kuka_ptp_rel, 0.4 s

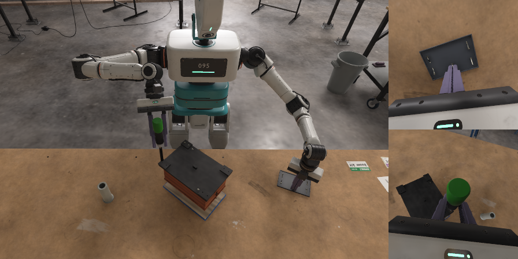R joints 107 52 -86 125 -109 81 -114, 511 -170 1087, 65 10 -76, 15 -99 0, 30. L joints 40 45 -30 73 -127 96 156, 508 427 775, 0 -1 -100, 53 85 0, 2. Torso joints 350. Base. Camera 1087 -64 1767, -69 2 -72, 1 100 2

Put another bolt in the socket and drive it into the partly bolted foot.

R: PTP_REL {A1 -0.84, A2 0.42, A3 -0.43, A4 0.79, A5 -1.13, A6 -0.49, A7 0.54}
R: GRIP(0.5)
L: PTP_REL {A1 0.68, A2 1.42, A3 0.76, A4 2.79, A5 2.62, A6 2.09, A7 -3.10}
L: GRIP(0.0)
